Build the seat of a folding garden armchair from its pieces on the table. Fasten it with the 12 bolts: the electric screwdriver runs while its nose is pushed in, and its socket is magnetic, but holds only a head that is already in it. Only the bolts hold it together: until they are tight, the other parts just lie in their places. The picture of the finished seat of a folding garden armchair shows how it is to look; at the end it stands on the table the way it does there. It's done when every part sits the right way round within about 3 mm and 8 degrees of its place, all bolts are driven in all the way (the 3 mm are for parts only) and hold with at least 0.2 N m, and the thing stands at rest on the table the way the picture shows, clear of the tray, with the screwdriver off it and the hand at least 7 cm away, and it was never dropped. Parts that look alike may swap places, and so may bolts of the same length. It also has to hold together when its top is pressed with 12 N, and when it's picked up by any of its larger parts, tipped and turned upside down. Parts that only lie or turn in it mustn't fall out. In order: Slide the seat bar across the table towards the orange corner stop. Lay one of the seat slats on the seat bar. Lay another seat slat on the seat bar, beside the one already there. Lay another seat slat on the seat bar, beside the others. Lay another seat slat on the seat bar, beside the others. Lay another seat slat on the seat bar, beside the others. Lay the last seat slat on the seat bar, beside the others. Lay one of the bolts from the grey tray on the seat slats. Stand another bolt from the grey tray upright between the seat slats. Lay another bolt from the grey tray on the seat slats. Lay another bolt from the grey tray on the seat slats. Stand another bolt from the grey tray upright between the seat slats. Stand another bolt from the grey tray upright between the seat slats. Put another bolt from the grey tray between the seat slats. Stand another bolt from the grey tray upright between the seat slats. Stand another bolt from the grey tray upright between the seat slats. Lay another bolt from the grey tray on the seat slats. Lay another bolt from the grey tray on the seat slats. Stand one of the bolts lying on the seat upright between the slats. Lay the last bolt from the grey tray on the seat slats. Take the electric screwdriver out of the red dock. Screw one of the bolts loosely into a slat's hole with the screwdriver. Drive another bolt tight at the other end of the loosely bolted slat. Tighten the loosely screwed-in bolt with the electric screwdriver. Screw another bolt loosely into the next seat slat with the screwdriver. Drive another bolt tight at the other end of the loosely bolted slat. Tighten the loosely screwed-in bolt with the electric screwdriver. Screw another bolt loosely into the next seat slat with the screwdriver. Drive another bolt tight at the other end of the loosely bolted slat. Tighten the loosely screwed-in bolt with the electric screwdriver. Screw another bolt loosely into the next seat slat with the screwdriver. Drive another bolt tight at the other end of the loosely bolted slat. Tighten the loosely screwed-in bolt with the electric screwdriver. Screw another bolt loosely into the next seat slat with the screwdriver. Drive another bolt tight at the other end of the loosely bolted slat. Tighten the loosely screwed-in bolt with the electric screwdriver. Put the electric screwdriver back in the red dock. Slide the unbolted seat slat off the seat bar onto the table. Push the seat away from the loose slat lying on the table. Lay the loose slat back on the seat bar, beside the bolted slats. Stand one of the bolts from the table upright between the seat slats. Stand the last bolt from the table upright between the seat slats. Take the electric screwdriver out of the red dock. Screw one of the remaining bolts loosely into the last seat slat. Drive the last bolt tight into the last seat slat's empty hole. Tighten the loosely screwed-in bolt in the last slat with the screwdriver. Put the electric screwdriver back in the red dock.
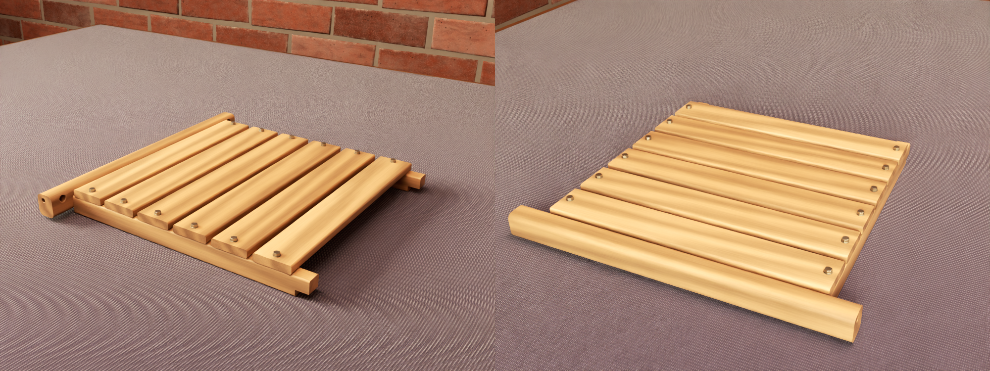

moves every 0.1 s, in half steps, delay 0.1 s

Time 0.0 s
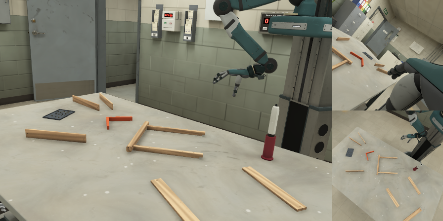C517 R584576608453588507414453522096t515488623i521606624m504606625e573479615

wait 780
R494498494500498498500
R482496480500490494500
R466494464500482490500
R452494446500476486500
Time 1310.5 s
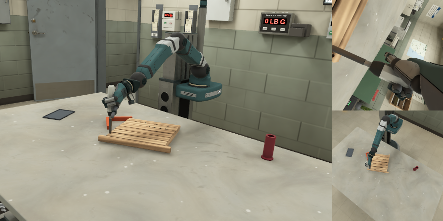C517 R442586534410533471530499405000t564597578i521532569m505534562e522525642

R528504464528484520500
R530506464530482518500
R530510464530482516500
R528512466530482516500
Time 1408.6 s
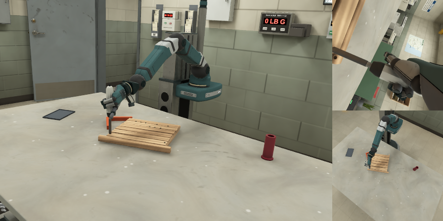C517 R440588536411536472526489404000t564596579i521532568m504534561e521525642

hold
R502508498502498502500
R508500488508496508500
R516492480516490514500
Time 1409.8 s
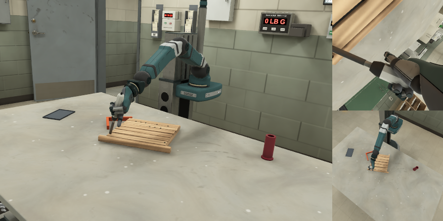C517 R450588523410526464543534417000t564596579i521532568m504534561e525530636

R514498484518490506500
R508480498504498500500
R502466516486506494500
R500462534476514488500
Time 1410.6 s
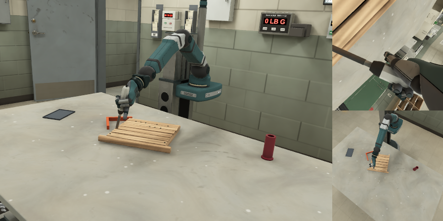C517 R456581533411528465542523412000t565596579i521532568m504534561e529516643

R554498574488504492500
R554498576490504492500
R554498574490502490500
R554498574490502490500
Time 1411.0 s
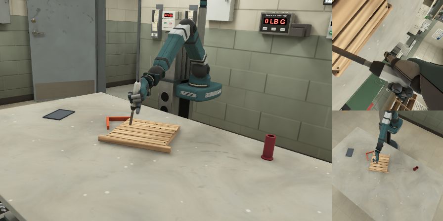C517 R468581548411530464541512409000t565596579i521532568m504534561e535504653

R554498576488502490500
R552496578488504490500
R552498578490502490500
R554498578490502490500
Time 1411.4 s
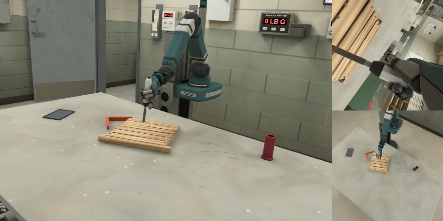C517 R480581564413533463539502408000t565596579i521532568m504534561e541496662

R556498576490502490500
R554498576490502490500
R550502572490502492500
R540508562492502492500
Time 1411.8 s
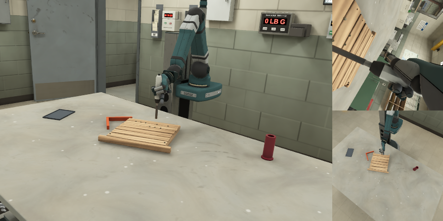C517 R491581579415535461539492408000t565596579i521532568m504534561e547490672

R522518534
R506526510498500498500
R500524498
R500514498
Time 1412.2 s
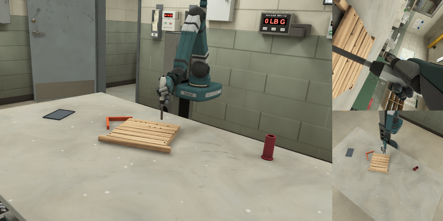C517 R494585583415536461538489408000t565596579i521532568m504534561e547490672

R502504500
hold
R500500500
hold
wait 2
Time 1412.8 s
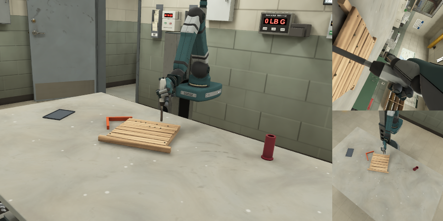C517 R494586583415536461538489408000t565596579i521532568m504534561e546491670

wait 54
R500500500
R500504498
R500504498
R500504498
R500504496
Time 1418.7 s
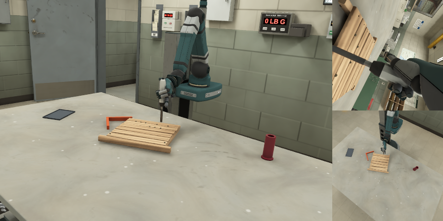C517 R494587583415536461538489408000t565596579i521532568m504534561e546491669

R500504494
hold
R500500496
R500500496
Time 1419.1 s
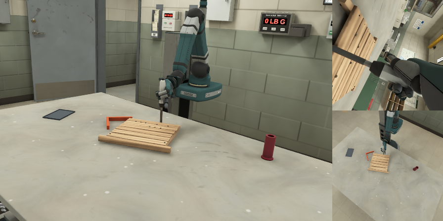C517 R494588582415535460538489408000t565596579i521532568m504534561e545492668

R500500496
R500498496
hold
R502498498
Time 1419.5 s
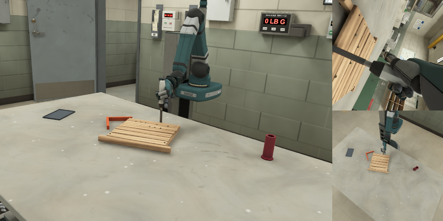C517 R494588581415536460538489408000t565596579i521532568m504534561e545492667

R502498498
R500498498
hold
R500500502
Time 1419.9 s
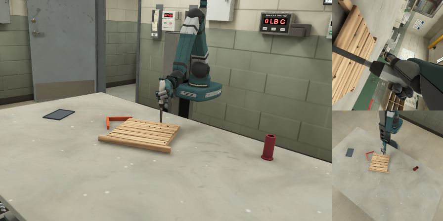C517 R494588581415536460539489408000t565596579i521532568m504534561e545492667

R502500504
hold
hold
hold
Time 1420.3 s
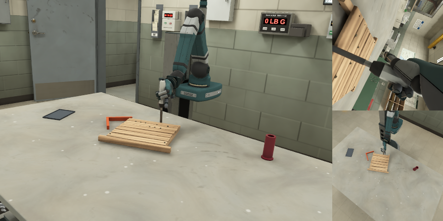C517 R494588581415536460538489408000t565596579i521532568m504534561e545492667

hold
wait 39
R502488502
R504468504
R504458490500498500500
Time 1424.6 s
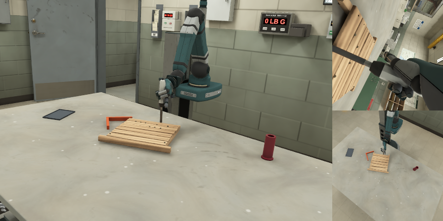C517 R494587581415535460538489408000t565596579i521532568m504534561e546492668

R502462462500496500500
R498476434502494500500
R498488416502494500500
R500496414500492500500
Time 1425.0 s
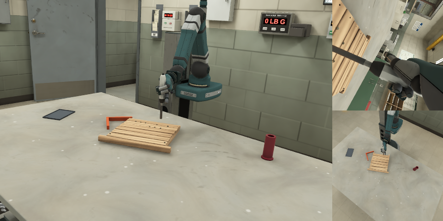C517 R493580570417535458542490410000t565596579i521532568m504534561e547491668

R504502422
R506508444500494498500
R506510472
R506510492
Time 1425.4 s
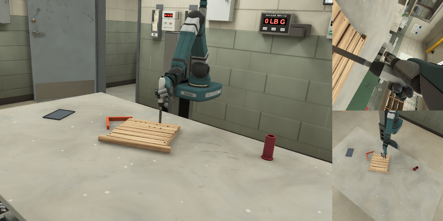C517 R493581558418535455544490411000t565596579i521532568m504534561e545495661

R506508498
R504506500
R502504500
hold
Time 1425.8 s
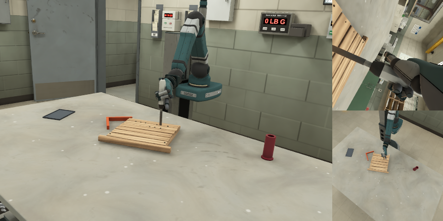C517 R494583558418535455545490411000t565596579i521532568m504534561e545496660

hold
R502500500
R500500500500500500500
hold
hold
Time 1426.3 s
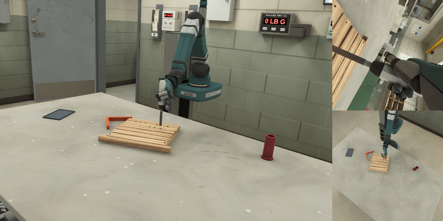C517 R494583558418535455545490411000t565596579i521532568m504534561e545496659

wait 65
R502500500
R504502498
hold
R502504500
hold
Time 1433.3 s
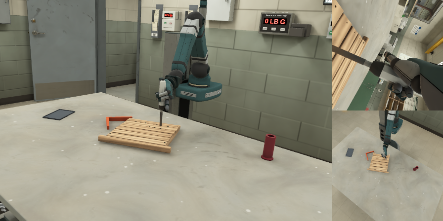C517 R494584558418535454545490411000t565596579i521532568m504534561e545497659

R500506502
R500504500
R502506500
R502504500
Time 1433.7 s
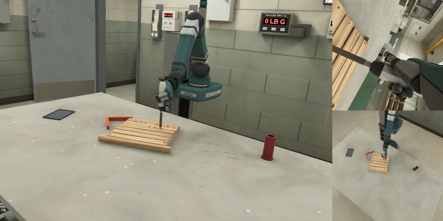C517 R494585558418535454545490411000t565596579i521532568m504534561e544497658

R502504500
hold
R500500498
hold
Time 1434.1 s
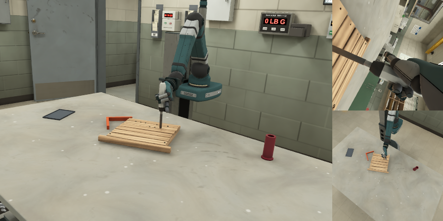C517 R494586558418535454545490411000t565596579i521532568m504534561e544498658

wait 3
R502498502
hold
R502498502
hold
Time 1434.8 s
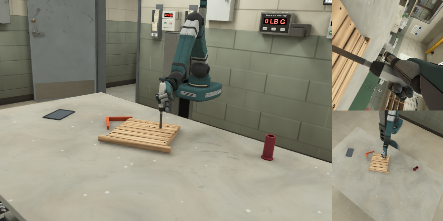C517 R494586558418535454545490411000t565596579i521532568m504534561e544498658

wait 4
R502500502
R502502502
hold
hold
